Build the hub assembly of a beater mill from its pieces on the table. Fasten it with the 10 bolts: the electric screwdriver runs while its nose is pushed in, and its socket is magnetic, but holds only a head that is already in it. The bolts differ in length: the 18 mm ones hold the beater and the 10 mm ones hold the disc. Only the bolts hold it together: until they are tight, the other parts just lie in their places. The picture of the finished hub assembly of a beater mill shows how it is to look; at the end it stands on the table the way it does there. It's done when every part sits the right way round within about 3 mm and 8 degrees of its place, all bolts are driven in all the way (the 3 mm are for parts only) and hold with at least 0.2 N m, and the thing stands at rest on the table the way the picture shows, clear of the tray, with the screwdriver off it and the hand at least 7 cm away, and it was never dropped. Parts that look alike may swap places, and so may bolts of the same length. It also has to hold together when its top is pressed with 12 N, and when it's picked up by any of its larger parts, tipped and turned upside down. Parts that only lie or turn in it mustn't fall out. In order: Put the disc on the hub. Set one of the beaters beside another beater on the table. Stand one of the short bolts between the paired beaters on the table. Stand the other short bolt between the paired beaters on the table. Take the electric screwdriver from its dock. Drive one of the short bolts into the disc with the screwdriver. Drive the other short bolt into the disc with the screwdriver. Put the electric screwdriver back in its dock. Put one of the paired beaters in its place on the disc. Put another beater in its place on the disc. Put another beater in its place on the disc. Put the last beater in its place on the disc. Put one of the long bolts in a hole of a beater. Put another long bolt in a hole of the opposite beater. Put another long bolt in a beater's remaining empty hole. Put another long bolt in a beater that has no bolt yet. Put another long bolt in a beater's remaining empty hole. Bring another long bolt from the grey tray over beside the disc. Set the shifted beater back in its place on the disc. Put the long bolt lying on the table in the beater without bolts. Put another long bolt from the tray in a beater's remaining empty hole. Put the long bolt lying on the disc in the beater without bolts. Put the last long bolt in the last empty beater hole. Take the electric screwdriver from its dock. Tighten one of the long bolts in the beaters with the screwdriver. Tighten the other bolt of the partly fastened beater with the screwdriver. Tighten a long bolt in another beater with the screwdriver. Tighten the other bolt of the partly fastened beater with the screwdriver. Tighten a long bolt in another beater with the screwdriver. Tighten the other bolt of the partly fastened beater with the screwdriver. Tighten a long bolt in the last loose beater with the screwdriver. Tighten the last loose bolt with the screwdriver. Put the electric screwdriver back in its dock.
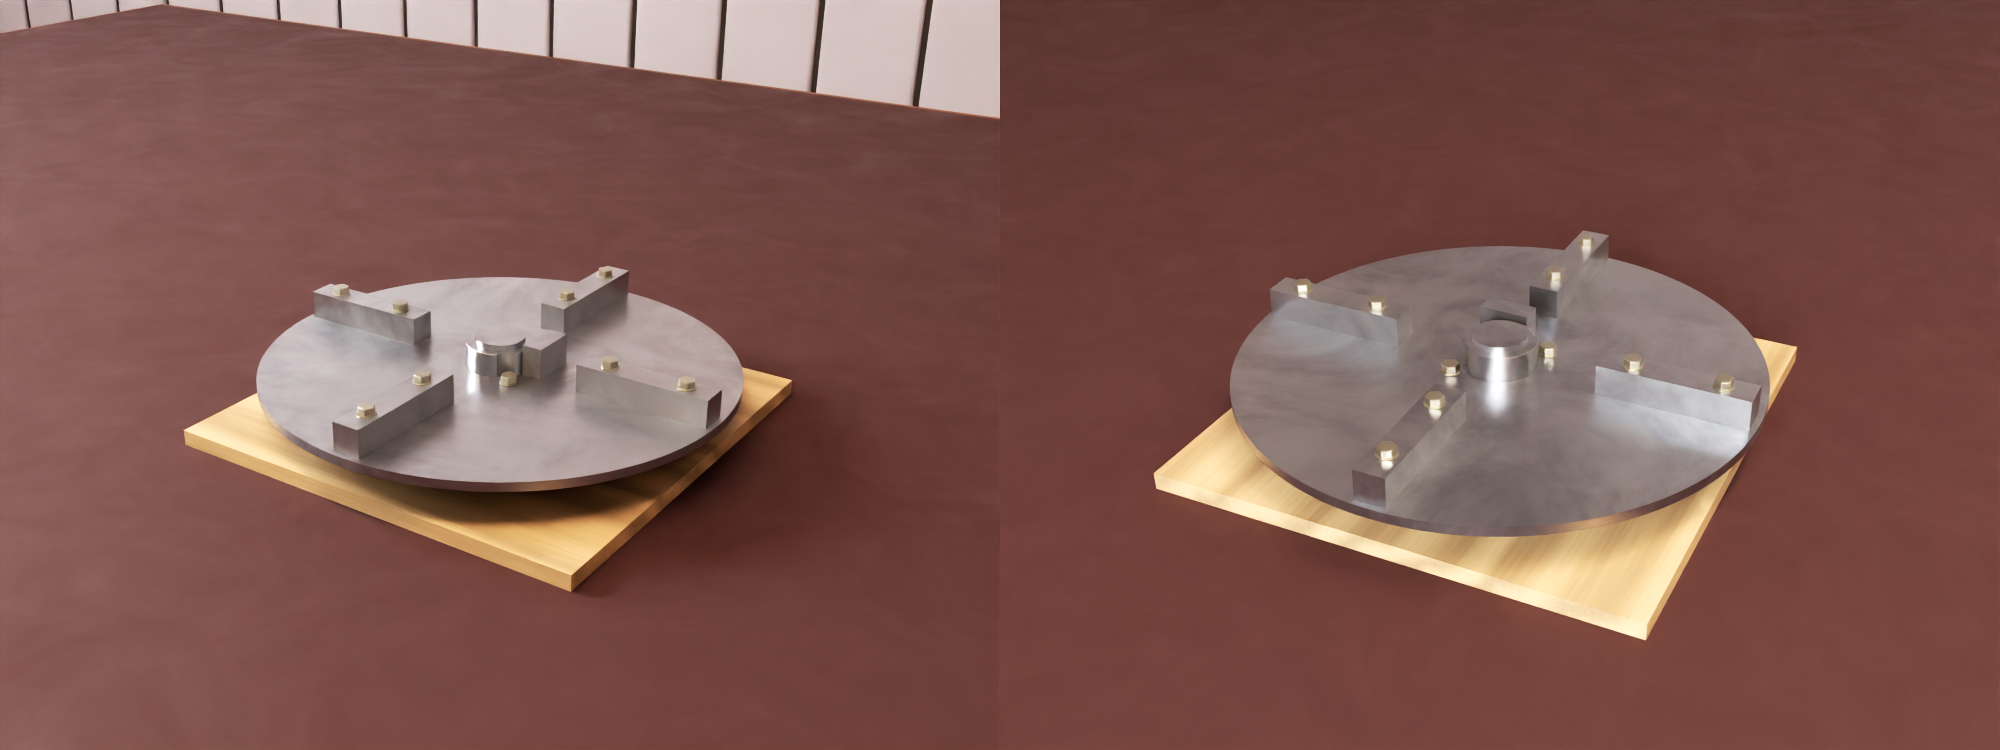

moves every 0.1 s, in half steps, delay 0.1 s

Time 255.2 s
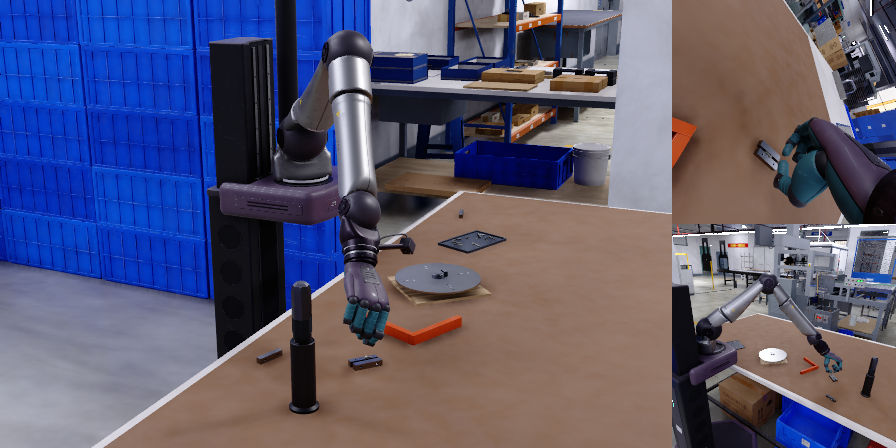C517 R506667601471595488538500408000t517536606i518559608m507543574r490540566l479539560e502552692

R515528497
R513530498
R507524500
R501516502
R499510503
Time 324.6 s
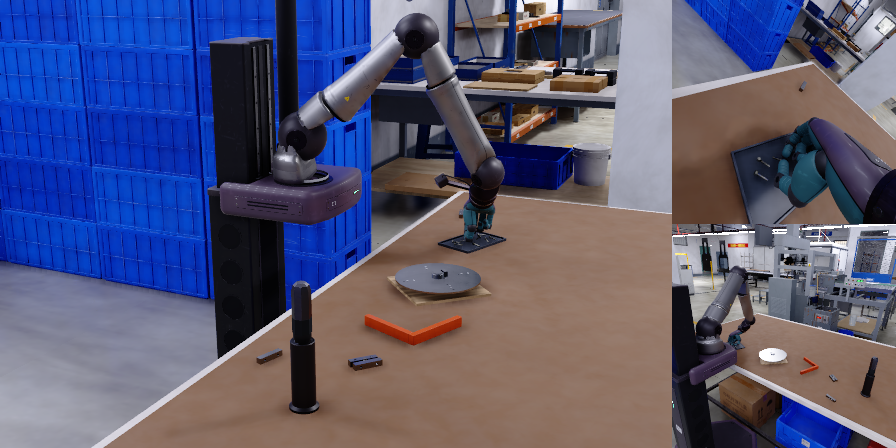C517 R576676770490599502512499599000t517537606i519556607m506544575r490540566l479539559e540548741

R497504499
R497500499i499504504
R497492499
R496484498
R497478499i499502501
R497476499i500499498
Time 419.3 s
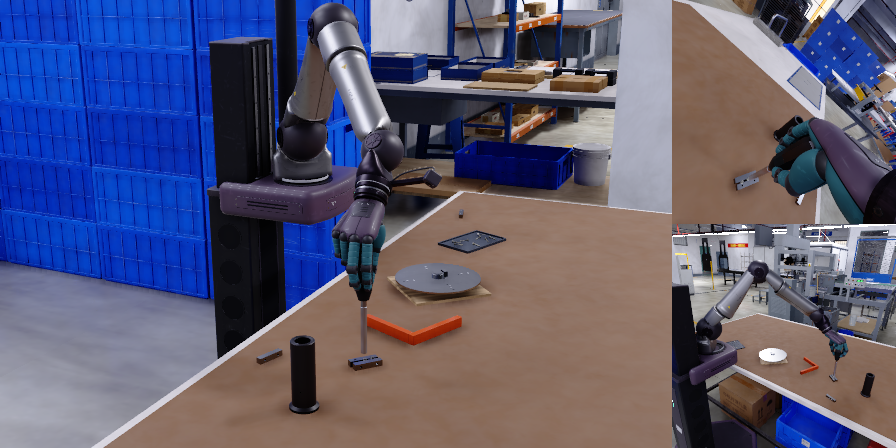C517 R508637599497600491464490407019t516530624i524563624m506567624r490543556l478542551e495540701

R501508504
R499504503
R499502503
hold
R498500501
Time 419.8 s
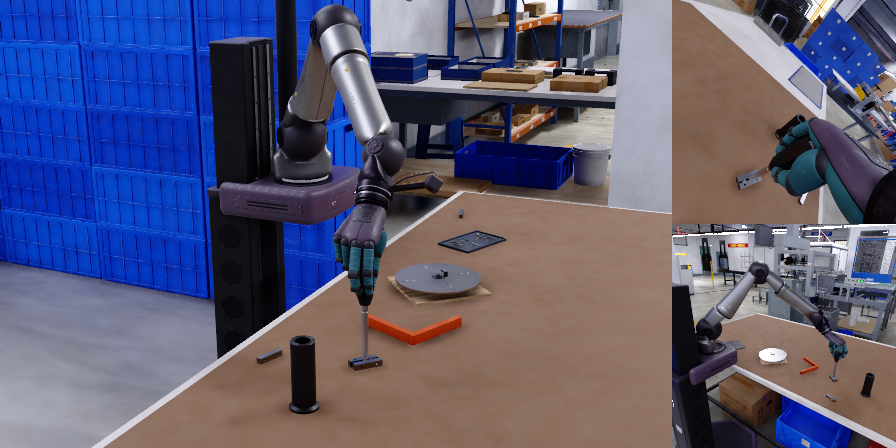C517 R509639600497600491464490407019t516530624i524563624m506567624r490543556l478542551e496541701

hold
hold
R499498503
hold
hold
hold
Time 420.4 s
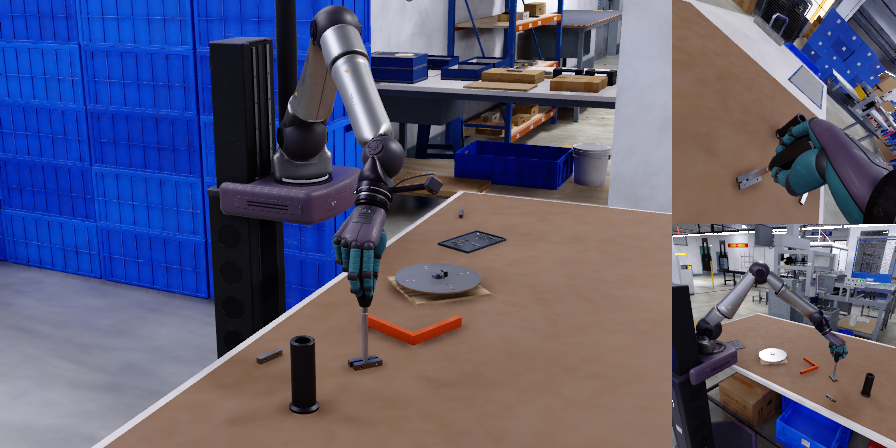C517 R509640599497600491464490407019t516530624i524563624m506567624r490543556l478542551e496541701

hold
hold
hold
hold
hold
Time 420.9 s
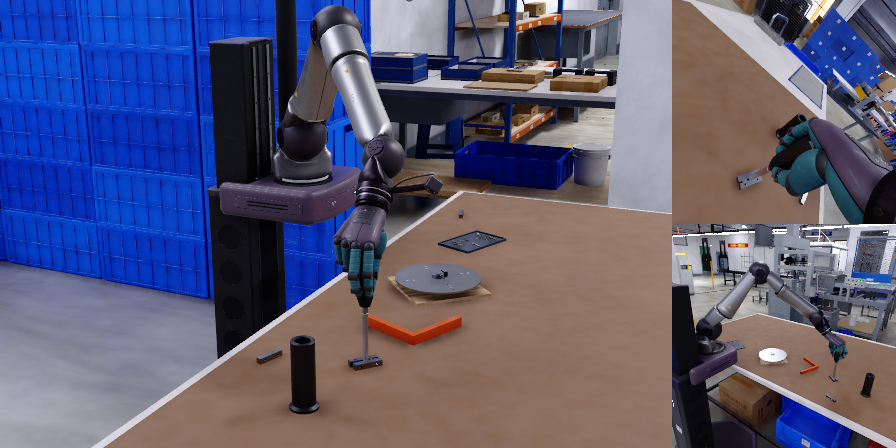C517 R509640600497600491464490407019t516530624i524563624m506567624r490543556l478542551e496541701

hold
hold
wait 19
R498498501m499483492
R498500501
hold
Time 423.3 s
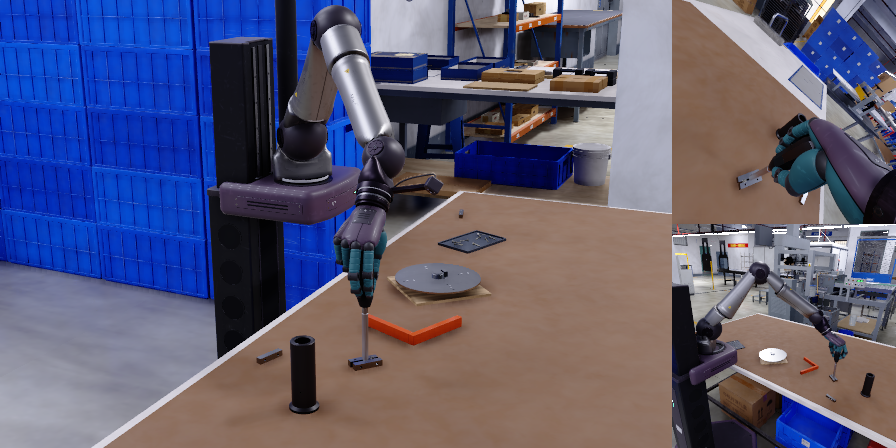C517 R509640599497600491464490407019t516530624i524563624m506567624r490543556l478542551e496541701

R499500503
R499502503
hold
R499502503
hold
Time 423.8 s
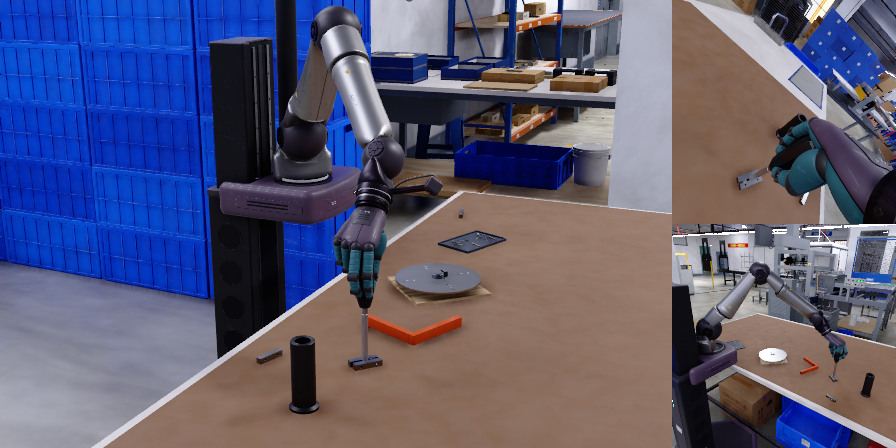C517 R509640599497600491464490407019t516530624i524563624m506567624r490543556l478542551e497541700

R499500503
R499496503
R499492503
R499488503
R499482503
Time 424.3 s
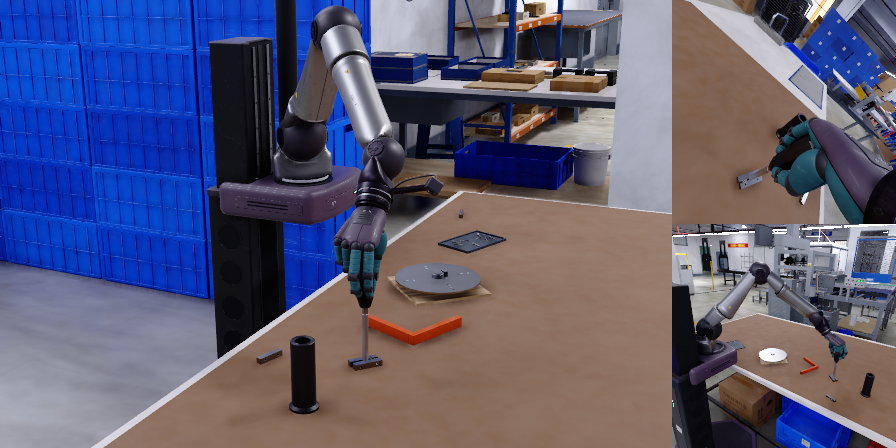C517 R509640599497600491464490407019t516530624i524563624m506567624r490543556l478542551e497541700

R499480503
R499478503
R498476504
R496474501
R492472498
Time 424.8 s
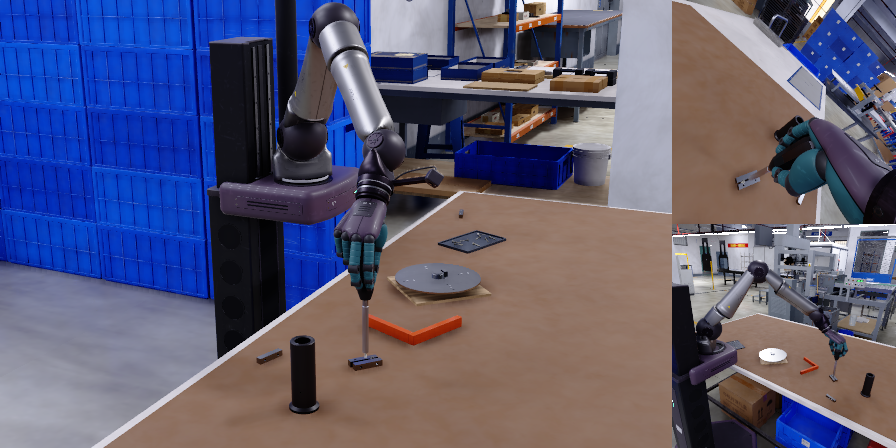C517 R509636600497600491464490407019t516530624i524563624m506567624r490543556l478542551e496540702

R492476498
hold
hold
hold
hold
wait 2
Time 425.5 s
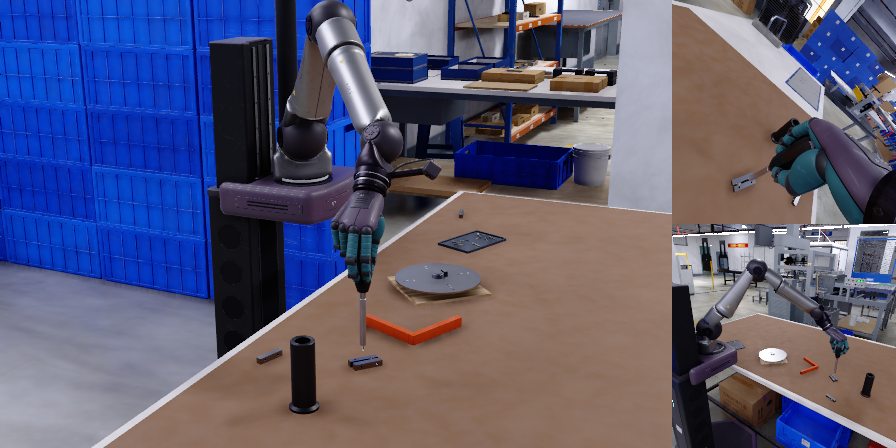C517 R508633599497600491464490407019t516530624i524563624m506567624r490543556l478542551e494538703

hold
hold
hold
hold
hold
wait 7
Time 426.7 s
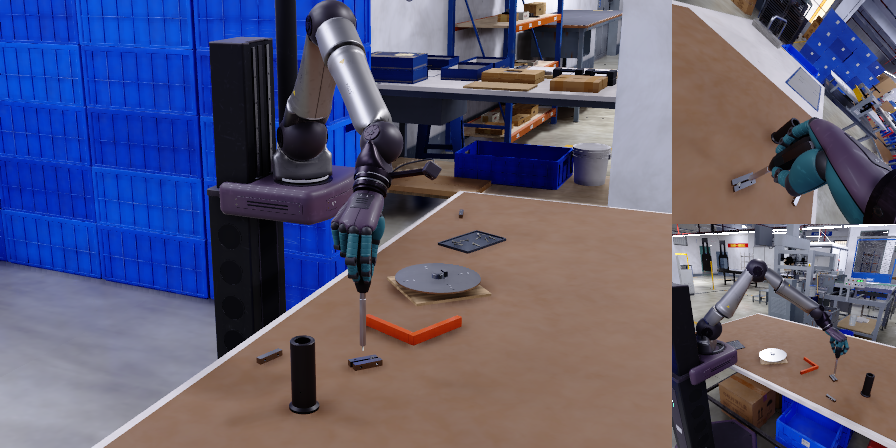C517 R508633599497600491464490407019t516530624i524563624m506567624r490543556l478542551e494538703

hold
hold
hold
hold
hold
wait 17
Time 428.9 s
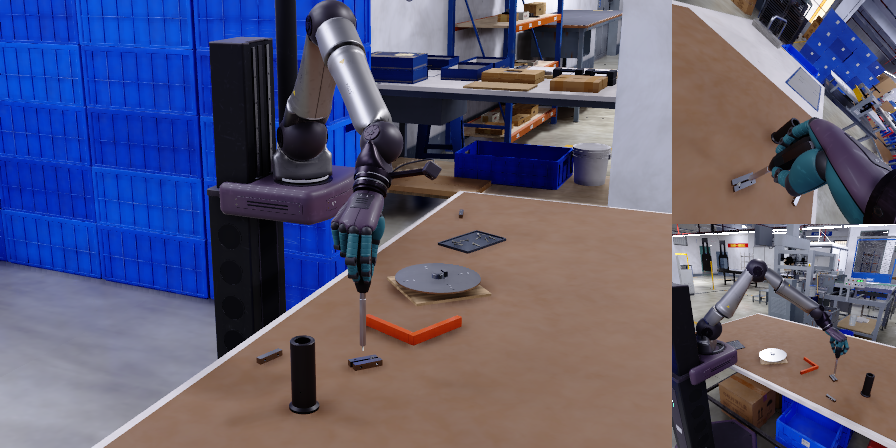C517 R508633599497600491464490407019t516530624i524563624m506567624r490543556l478542551e494538703

hold
hold
hold
hold
hold
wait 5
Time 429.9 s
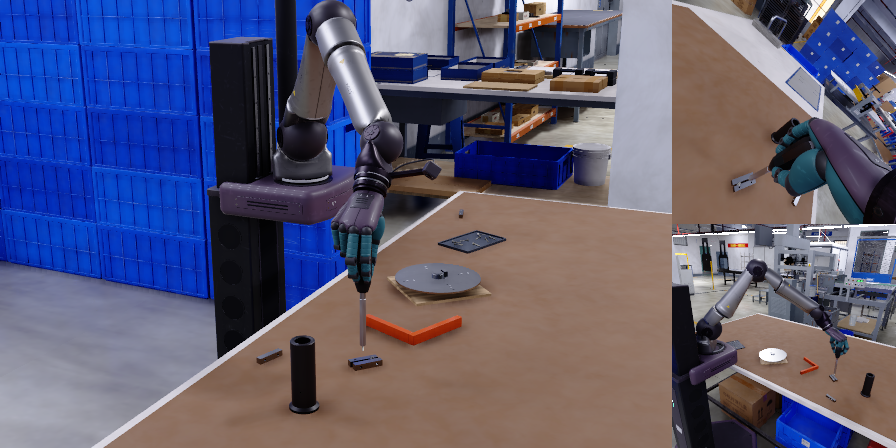C517 R508633599497600491464490407019t516530624i524563624m506567624r490543556l478542551e494538703

hold
hold
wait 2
Rm500484493
hold
hold
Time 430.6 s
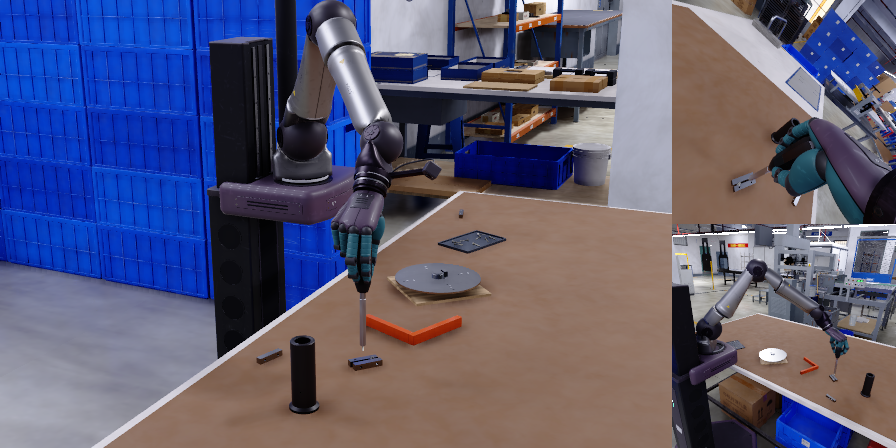C517 R508633599497600491464490407019t516530624i524563624m506567624r490543556l478542551e494538703

hold
hold
hold
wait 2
R501492504
R501482509
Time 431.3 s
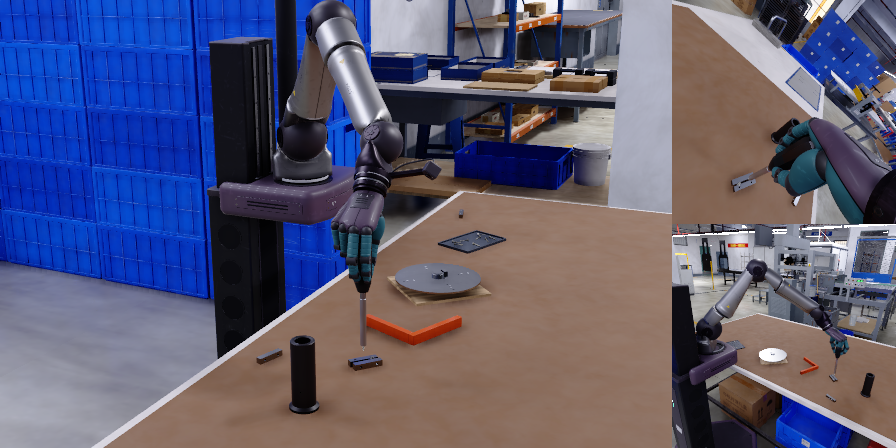C517 R508633599497600491464490407019t516530624i524563624m507567624r490543556l478542551e494538703

R508468519
R518452534
R527442552
R534442571
R537450586e495458565
